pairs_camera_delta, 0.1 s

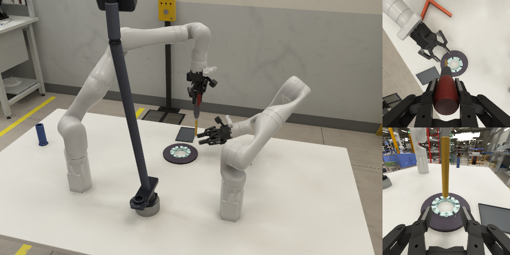R 53 55 1736, -97 24 2, -11 -50 86, 56. L 29 -134 1621, -2 87 50, -58 39 -71, 34. Camera 991, 2 -87 -49

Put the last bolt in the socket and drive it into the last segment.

R: position x=-14 y=+21 z=+9 rotation rx=+0.4 ry=+2.7 rz=-4.7 grip=+22 | L: position x=-14 y=+10 z=+6 rotation rx=-0.1 ry=+4.0 rz=+2.3 grip=-10
